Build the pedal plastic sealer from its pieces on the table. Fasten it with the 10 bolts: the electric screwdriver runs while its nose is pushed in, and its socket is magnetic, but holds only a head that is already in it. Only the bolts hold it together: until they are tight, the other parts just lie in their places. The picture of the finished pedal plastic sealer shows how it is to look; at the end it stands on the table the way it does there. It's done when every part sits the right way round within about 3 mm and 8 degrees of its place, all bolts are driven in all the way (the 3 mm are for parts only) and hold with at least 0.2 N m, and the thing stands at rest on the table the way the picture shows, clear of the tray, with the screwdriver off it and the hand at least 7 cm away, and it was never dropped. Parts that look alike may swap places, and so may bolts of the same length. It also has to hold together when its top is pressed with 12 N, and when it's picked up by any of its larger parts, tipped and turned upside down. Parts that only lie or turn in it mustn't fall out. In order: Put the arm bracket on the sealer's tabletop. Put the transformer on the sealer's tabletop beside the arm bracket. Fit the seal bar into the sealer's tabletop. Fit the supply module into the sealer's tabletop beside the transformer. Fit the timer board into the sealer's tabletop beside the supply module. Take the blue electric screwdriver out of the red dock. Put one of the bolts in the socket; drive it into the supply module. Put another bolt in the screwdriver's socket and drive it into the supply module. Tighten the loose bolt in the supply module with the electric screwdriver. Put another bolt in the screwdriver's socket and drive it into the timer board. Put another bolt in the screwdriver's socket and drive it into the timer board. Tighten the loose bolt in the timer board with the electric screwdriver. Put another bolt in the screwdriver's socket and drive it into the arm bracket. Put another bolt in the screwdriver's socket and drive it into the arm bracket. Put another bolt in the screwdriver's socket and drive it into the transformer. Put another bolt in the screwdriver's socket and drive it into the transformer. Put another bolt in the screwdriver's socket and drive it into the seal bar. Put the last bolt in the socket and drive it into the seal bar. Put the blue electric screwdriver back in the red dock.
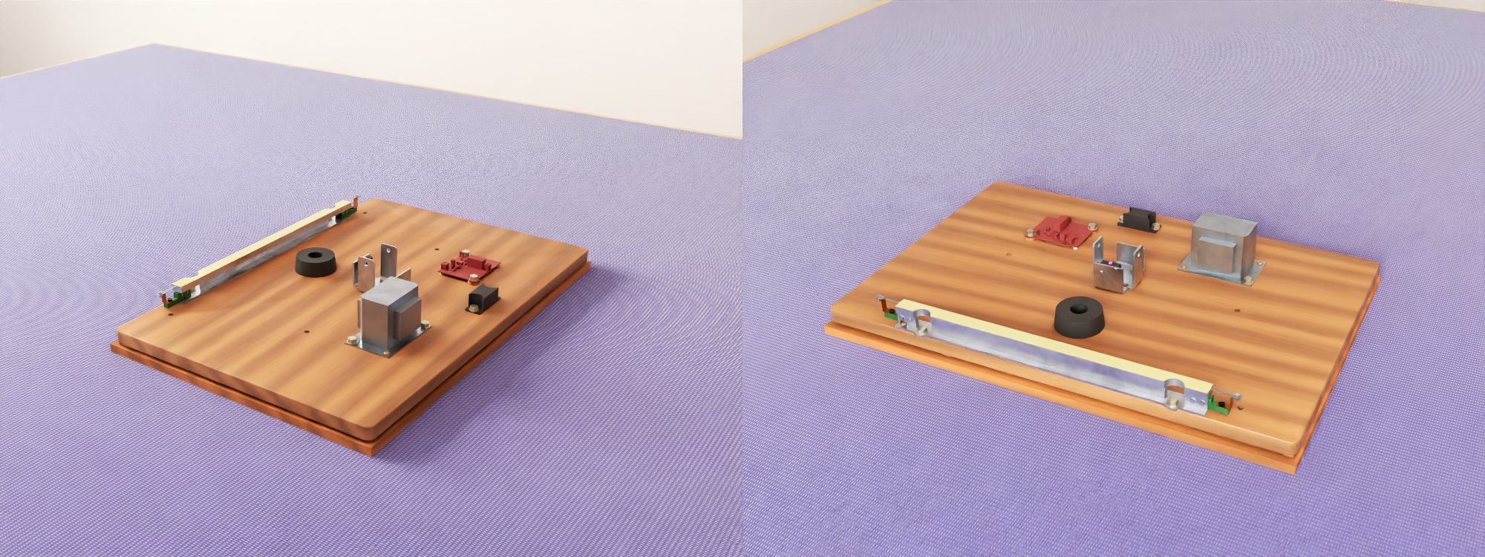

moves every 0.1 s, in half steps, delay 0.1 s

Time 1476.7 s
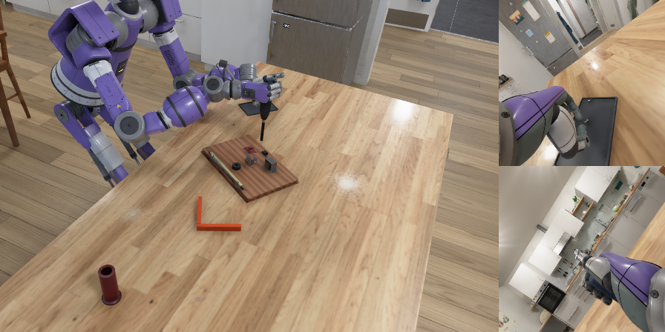C538 R537656571583492555555495417000t566595580i522537577m505535575r489533573e420690540 L525731663502600506459507409002t517466606i518441608m507457574r490460566e448712666

L501486506500554500500
L499488507500556500500
L499488507500556500500
L499488507500556500500
L501488506499558498500e483498567
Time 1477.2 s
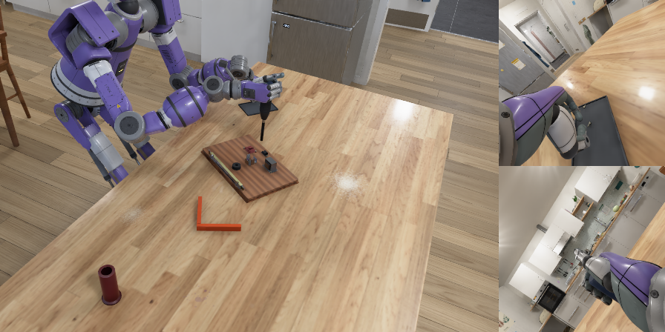C538 R537656571583492555555495417000t566595580i522537577m505535575r489533573e420690540 L526728665505600505421507439002t517466606i518441608m507457574r490460566e442714680

L500488504497556499500
L499488507498552501500
L500490504500544500500
L502494504499528498500
L501498502499514498500
